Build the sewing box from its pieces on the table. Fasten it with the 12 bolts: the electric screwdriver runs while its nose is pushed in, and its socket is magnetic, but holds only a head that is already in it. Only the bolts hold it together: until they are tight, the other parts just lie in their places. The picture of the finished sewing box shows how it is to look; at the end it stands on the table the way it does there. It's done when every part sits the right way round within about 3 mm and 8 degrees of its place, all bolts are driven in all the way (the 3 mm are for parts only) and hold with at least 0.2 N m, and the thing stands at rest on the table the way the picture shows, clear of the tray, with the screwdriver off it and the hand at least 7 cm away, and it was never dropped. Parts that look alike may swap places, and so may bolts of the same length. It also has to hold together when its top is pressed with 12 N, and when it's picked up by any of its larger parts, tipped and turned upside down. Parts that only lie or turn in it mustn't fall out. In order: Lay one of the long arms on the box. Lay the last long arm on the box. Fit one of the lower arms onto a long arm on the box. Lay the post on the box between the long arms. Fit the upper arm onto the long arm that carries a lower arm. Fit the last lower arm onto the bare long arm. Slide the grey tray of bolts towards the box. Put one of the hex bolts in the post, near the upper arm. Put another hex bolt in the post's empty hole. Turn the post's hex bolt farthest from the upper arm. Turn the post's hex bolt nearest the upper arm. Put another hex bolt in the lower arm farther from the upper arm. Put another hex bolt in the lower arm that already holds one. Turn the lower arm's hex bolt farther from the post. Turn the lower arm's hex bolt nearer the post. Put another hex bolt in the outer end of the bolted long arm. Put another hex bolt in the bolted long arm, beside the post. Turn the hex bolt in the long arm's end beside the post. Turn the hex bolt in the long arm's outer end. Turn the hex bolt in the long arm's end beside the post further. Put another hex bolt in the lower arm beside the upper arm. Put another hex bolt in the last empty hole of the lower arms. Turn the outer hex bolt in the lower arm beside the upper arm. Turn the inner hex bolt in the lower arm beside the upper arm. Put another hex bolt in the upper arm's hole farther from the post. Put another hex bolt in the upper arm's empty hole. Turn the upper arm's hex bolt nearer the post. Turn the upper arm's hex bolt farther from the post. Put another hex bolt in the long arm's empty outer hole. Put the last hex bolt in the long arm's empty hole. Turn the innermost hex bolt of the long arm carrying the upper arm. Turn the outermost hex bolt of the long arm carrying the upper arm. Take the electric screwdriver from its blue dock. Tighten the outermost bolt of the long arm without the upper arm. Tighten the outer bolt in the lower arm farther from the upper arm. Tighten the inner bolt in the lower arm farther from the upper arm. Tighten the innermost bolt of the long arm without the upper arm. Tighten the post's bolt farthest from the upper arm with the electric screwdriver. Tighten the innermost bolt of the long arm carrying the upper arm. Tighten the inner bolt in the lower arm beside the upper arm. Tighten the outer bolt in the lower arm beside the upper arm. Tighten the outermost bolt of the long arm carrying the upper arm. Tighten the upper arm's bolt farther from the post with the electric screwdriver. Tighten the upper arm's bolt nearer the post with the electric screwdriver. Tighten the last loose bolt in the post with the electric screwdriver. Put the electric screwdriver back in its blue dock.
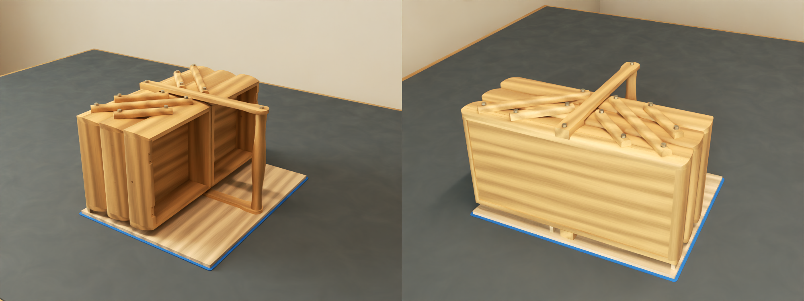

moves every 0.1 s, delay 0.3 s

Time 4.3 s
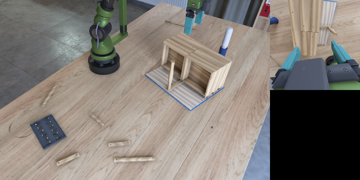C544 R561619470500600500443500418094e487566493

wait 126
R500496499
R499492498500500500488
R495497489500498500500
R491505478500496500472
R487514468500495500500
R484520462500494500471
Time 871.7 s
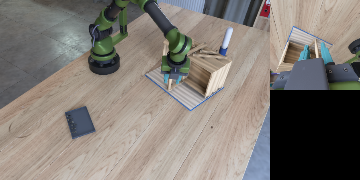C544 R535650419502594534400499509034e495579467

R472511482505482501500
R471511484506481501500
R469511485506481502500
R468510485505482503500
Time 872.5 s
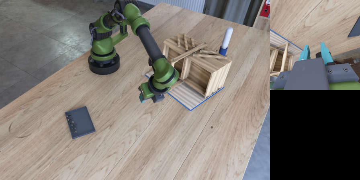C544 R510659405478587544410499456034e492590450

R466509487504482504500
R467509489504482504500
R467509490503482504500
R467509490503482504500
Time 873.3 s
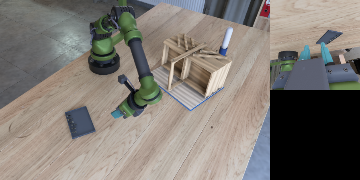C544 R482668394448579533446500416034e489594445

R466510494501482505500
R466510495501482505500
R466510495501482506500
R466510495500482506500
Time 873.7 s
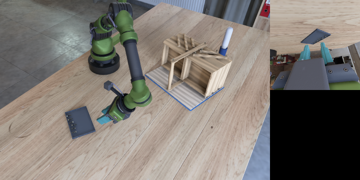C544 R467672391435573519471499404034e487592446

R467511496500481506500
R467511496500481505500
R470512497500483505500
R474512498499485505500
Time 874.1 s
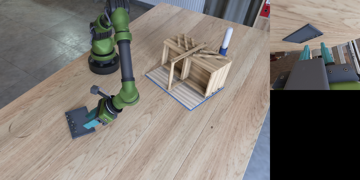C544 R453676389426567501498499400034e485588447

R483513499499490503500
R493512500500495501500
R498508500
hold
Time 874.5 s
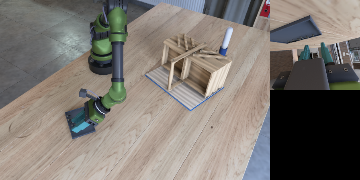C544 R440682388423562482522499402034e483586448

hold
hold
hold
hold
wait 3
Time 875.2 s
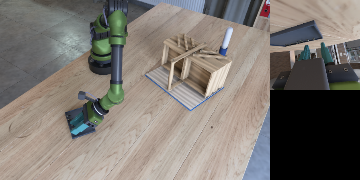C544 R439684388424561481524500403034e484588447

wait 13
R500500500500500500478
hold
R500501500
R499503500
R499504500500499500500
R500504500
R500503500
R500503499
R499502499
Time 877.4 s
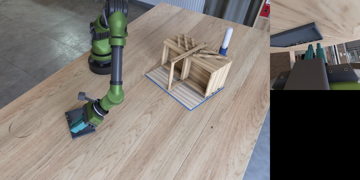C544 R439686388424561480525500403012e484588447

R499503500
R499504500
R500504500
R500503500
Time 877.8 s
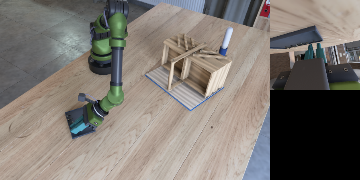C544 R439687388424561480525500403012e484589446

R500502500
R500502500
R500502500
R500502500
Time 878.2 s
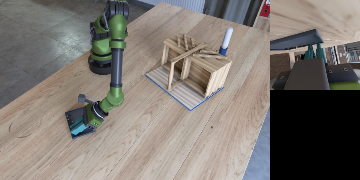C544 R439688388424561480525500403012e484590446

hold
R500501500500500500488
hold
hold
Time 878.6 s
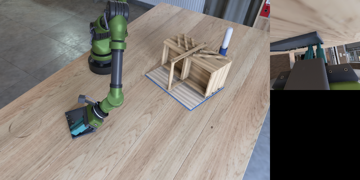C544 R439689388424561480525500403012e484591445

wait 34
R501500500
R501496500
R501490500
R506482501501500498500
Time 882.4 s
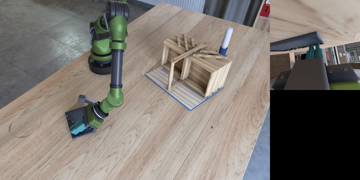C544 R439689388423561480525500403006e485591445

R515478502501500496500
R529479504502501493500
R540482506503502491500
R545483507503502490500
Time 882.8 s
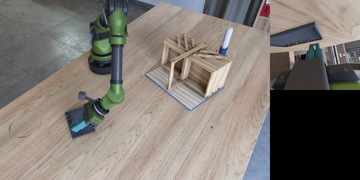C544 R441684388425563480525500403006e484588448

R546483509503501489500
R548482510503501488500
R548482512503501488500
R547482514503501489500
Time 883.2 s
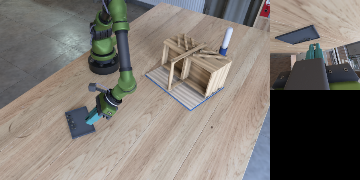C544 R458676391434573484523500403006e482581454

R547483517503501489500
R546482520503502488500
R545481522503502488500
R544481523502501488500
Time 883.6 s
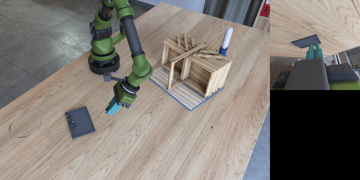C544 R478668396447584488522500403006e481576461

R543481524502501488500
R541480525503501488500
R540480527503501488500
R538481528503502488500
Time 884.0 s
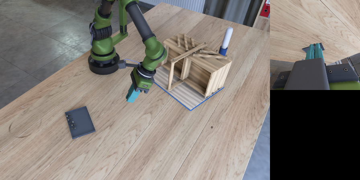C544 R498660406462592492520500402006e481572468

R537482530503502488500
R536481532502501488500
R533480534502501487500
R532480536503501487500
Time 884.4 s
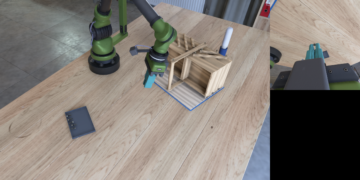C544 R515651418479598496518500402006e479568474

R532482539503501487500
R531485541503502487500
R528489543503502486500
R525493545502501486500
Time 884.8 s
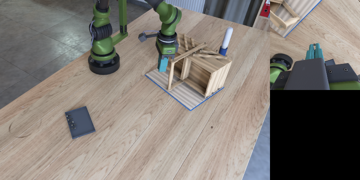C544 R529643433498600500517500401006e475565482

R522497548502501486500
R520499549503501485500
R518500549503502485500
R515500549502502485500
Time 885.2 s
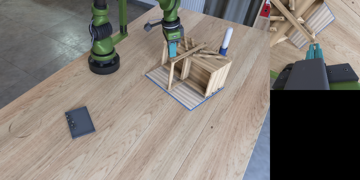C544 R541639452518598502515500401006e469562492

R511500548502502486500
R509501542502501488500
R508502533502501490500
R505505520502500494500
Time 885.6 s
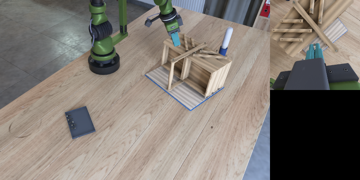C544 R548639473539592505512500401006e461561502

R502507507501500497500
R500506501
hold
hold
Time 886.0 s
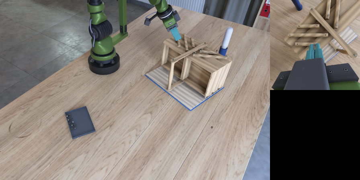C544 R550640485550586506511501401006e455561508

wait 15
R500501500
R501504500
R501507501
R500507501
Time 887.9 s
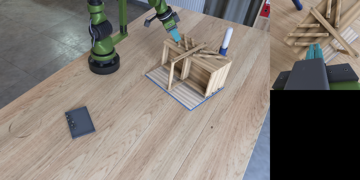C544 R550641485550586506511501401006e455561507

R500506500
R501505500
R500504500
R500503500
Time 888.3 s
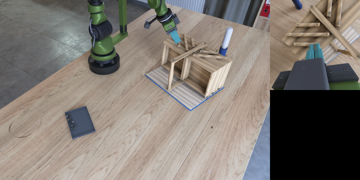C544 R551644485550586506511501401006e456561507

hold
R500501500
hold
hold
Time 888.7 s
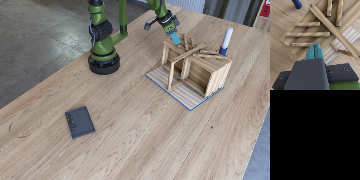C544 R551645485550586506511501401006e457561506

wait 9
R500500500500498500500
R500501500500495500500
R500501500500496500500
R500501500500498500500
R500501500
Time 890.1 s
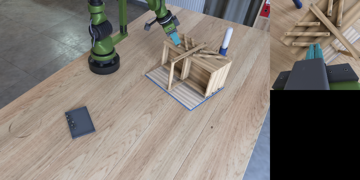C544 R551646485550586507513501401006e457561506

R500502500
R500502500
R500502500
hold
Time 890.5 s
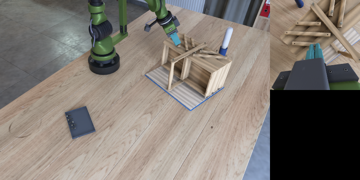C544 R551646485550586509516501401006e458561505

hold
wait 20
R500500500500500501500
R501500501499500506500
R501501500499501509500
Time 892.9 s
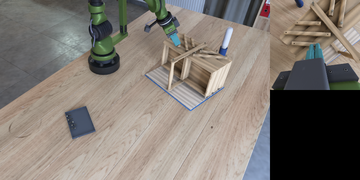C544 R551647485550586509516501401006e458561505

R501501499499501507500
R500501500
R500502500
hold
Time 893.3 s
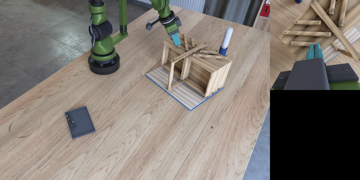C544 R551647485543590508515501401006e460561503

R500501500
R500501500
R500502500
R500502500
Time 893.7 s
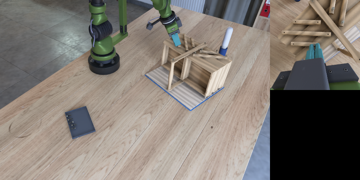C544 R551648485542591507515501401006e461561503

hold
hold
hold
hold
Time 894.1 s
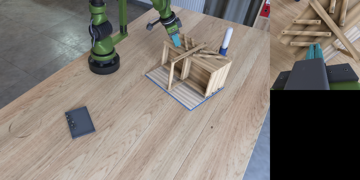C544 R551648485542591507515501401006e461561502

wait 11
R500500500500500499500
R500501500501502495500
R499502500501504492500
R499501499501503494500
R500500500
hold
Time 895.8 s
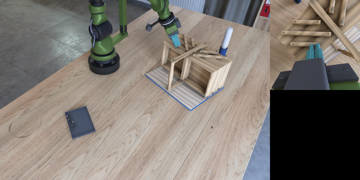C544 R551649485546589507513501401006e460561503

hold
hold
hold
hold
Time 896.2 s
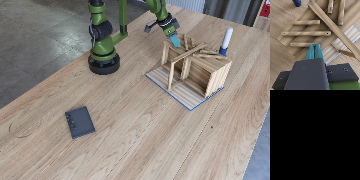C544 R551649485549587507512501401006e459561504

hold
hold
hold
hold
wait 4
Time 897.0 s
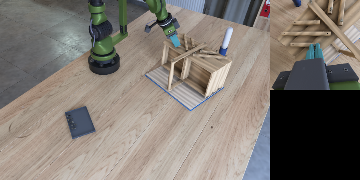C544 R551649485549587507512501401006e459561504

hold
hold
hold
R500500500500500500514
hold
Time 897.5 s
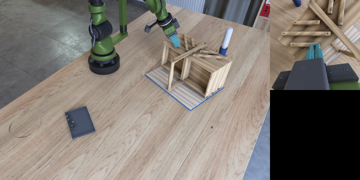C544 R551649485549587507512501401006e459561504

R500500500500500500505
hold
hold
hold
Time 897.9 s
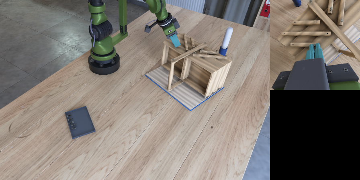C544 R551649485549587507512501401012e459561504

hold
hold
hold
hold
